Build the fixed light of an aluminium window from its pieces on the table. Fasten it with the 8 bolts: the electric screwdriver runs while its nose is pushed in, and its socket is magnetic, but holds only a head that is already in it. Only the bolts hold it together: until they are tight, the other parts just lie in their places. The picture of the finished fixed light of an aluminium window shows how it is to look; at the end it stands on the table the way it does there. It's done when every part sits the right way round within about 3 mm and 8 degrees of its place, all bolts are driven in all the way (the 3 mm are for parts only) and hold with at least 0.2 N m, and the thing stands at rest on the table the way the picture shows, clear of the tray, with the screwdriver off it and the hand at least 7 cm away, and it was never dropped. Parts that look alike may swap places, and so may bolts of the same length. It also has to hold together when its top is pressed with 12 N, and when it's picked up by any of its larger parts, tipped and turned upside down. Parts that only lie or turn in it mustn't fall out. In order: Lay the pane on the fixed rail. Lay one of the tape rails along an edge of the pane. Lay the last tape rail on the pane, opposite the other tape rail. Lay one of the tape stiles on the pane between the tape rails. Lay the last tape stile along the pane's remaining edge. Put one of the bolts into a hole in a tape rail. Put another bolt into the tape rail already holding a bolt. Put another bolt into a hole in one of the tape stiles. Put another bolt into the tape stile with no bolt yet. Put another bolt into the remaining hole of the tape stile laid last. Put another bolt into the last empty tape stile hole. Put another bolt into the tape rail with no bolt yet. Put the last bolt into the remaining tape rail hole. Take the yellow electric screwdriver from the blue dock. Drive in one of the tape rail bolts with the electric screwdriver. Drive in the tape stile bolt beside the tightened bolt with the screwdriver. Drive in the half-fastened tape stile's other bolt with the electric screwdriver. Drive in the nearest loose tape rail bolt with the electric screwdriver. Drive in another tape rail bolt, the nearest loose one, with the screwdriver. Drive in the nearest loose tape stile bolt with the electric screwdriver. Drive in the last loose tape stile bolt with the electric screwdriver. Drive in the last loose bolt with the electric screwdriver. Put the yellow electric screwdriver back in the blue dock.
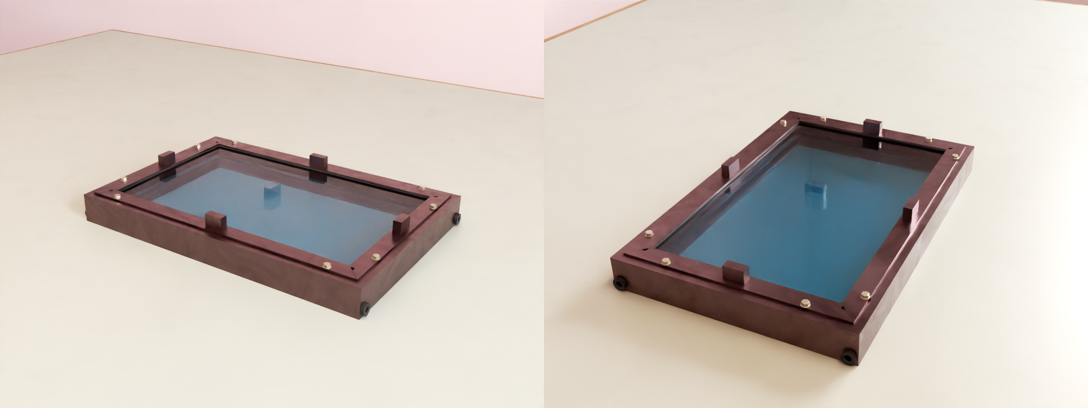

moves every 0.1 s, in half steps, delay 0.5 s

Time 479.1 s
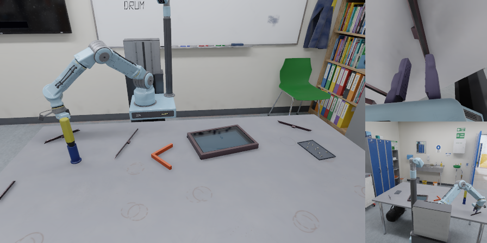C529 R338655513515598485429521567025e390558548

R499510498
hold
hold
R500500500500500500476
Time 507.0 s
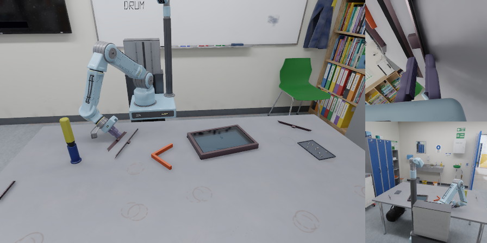C529 R413661502572567482435575516014e399557545

R486490503
R488486502
R491486504
R494486500
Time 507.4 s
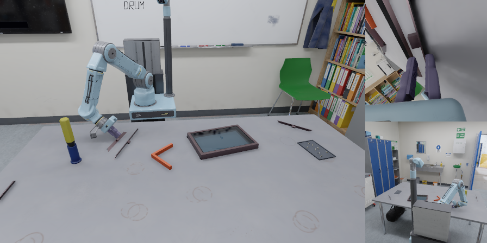C529 R411661503572567482435574516014e398557546

R496488500
R499488498496496501514
R503488497489488504500
R504488494480480510500
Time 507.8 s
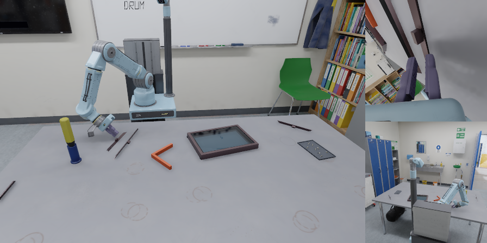C529 R408659504572567482435574516014e397555547

R505492490471470513500
R506496487463462516500
R505500485461458517500
R503500486462458519500
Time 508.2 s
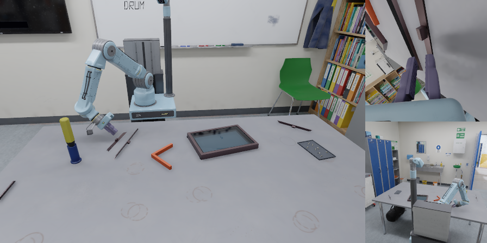C529 R408656503572567483433574508028e398554548

R503500486464460518500
R504500488464458518500
R504502488465458515500
R504502488465456515500e503498501
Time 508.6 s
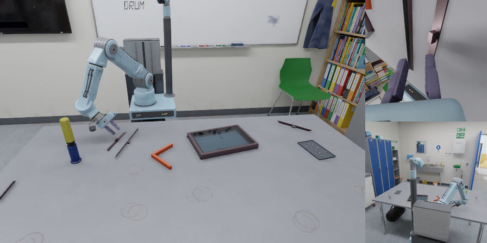C529 R409655500568572484428561468028e401552548

R503500486466454517500
R503498486466452517500
R505500485468454517500
R503500486472458515500
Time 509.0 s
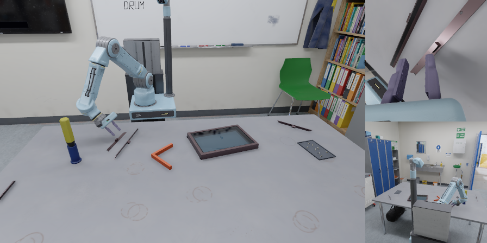C529 R410655498564575485435542436028e403552548

R504500488477468513500
R503500492484478508500
R501500497493488503500
R500500500498496501500
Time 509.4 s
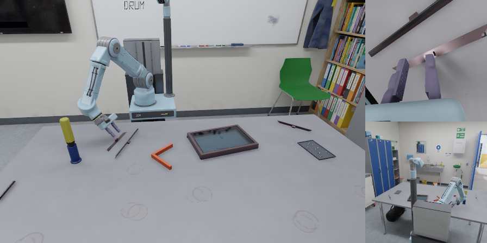C529 R411655495559580486459515410028e404551548

hold
R500500500
hold
hold
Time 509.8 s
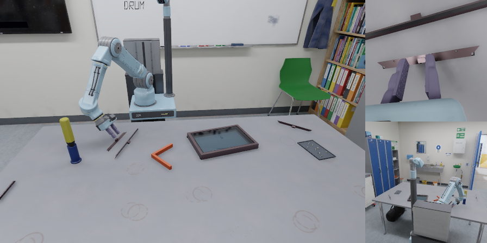C529 R411655493556582487476501403028e405551548

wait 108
R500504500500502500500
R500510500
R500516500500502500500
R499520498500504500500
R497520499
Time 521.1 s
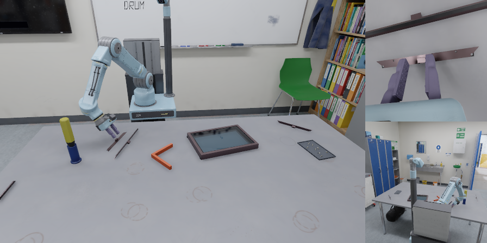C529 R411655493556582487476500403028e405551548

R498516501
R500512500
R500508500
R500504500
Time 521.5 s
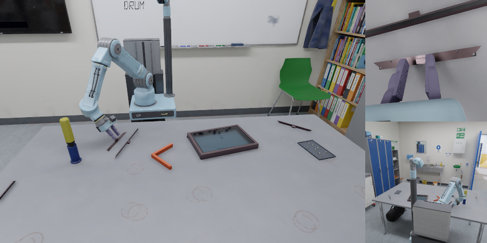C529 R411659493556582485474501404028e405553546

hold
R500500500500500500472
hold
R500500500
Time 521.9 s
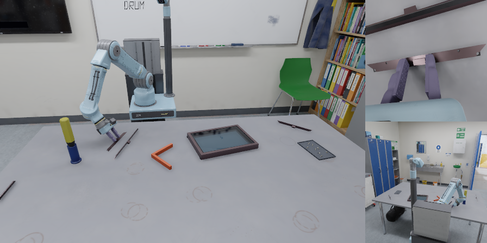C529 R411661493556582485474501403028e404555545

hold
hold
hold
hold
hold
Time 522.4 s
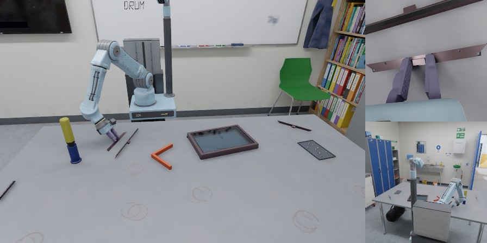C529 R411661493556582485474500404018e404555545

hold
hold
hold
hold
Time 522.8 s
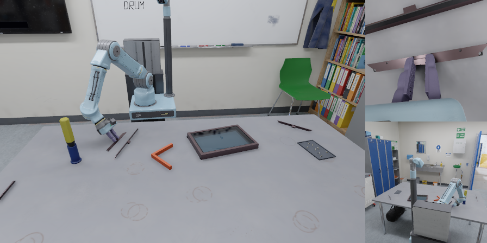C529 R411661493556582485474500404017e404555545

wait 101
R502498499
R503490501500502500500
R508478499500506500500
R522468496500516500500
R540462493500528500500
R563460491500544500500
R579462487500556500500
R588468490500562500500
R591474491500562500500
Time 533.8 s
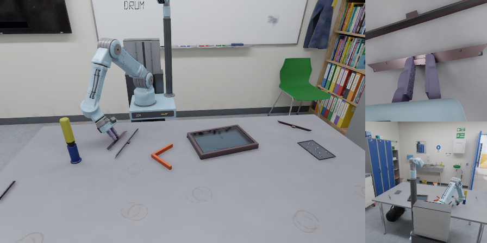C529 R413657492555582482468500405017e406551547

R576482492500552500500
R564488493500546500500
R557490493500540500500
R555494494500536500500
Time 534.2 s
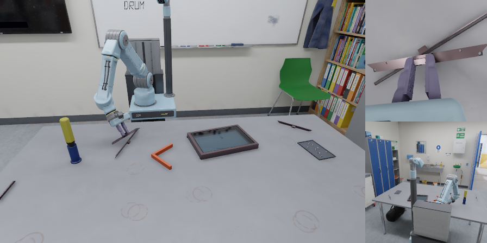C529 R430649490544582462434501425017e418541555

R550496491498534501500
R550496491498534501500
R551494493500534500500
R549494494500536500500
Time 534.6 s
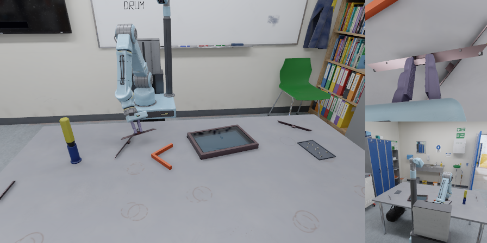C529 R446646488526582449410501457017e429536559

R547494495501536502500
R550494496499536503500
R555494494498538501500
R561494492500542500500
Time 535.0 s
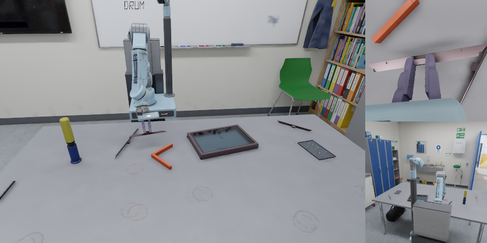C529 R456645487513582445402501478017e448536562

R562494489500546500500
R572494492498550501500
R583496494499554503500
R590500494499558503500
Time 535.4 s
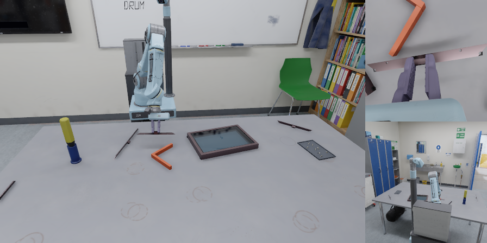C529 R467644486497582443400501506017e469539567

R590504495500560500500e590580513
R587508499500558500500
R584510502500556500500
R575514501501554502500
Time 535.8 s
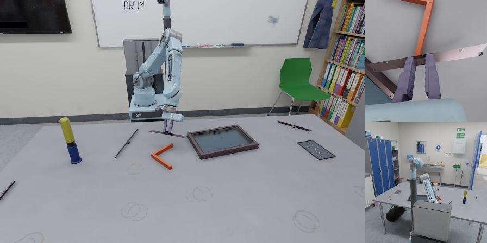C529 R485643484473582450412500548017e490549574

R574520502501554502500
R564522499500548500500
R549516499500536500500
R528510500502522499500
